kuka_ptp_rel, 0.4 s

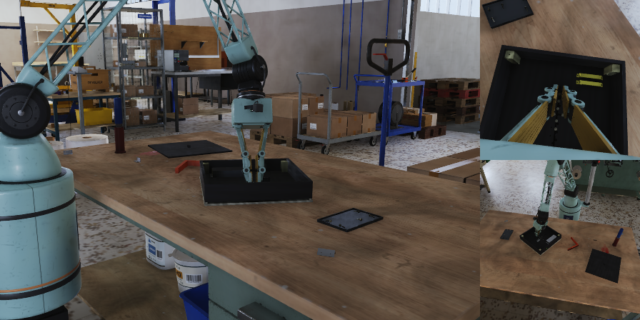R joints 16 36 119 -34 36 136, 599 -285 49, -19 -29 -94, -84 55 0, 12. Torso joints 5. Base. Camera -323 -1336 419, 62 75 -22, 77 -64 0

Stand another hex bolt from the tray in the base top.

PTP_REL {A1 0.89, A2 -4.04, A3 -1.88, A4 4.01, A5 4.28, A6 -6.71}
